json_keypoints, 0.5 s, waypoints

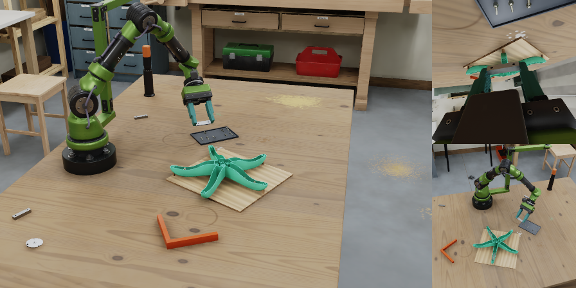R 321 216 94, 40 -60 -69, 84 55 0, 51. Camera 788 -1380 809, -23 87 -44, 97 25 -1
{"arm": {"points": [273.1, 288.3, 177.2, 291.1, 196.3, 94.3, 350.7, 235.2, 94.6]}}

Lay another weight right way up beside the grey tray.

{"arm": {"points": [205.1, 387.6, 149.1, 246.4, 292.7, 80.2, 294.9, 336.1, 80.2]}}
